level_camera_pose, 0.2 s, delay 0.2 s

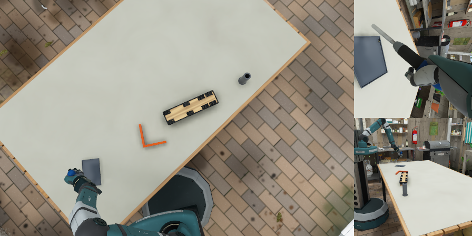R -494 1245 -107, -11 75 66, -93 15 -32, 0, tips 36 63 102, 20 35 71, 6 37 69. Base. Camera 1386, 1 99 11, 100 -1 0
R377811223489575566407515468000t500500500i500500500m500500500 B500500500

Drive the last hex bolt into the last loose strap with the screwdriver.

R381817228507587549403517484000t498502499i501510486m500508485
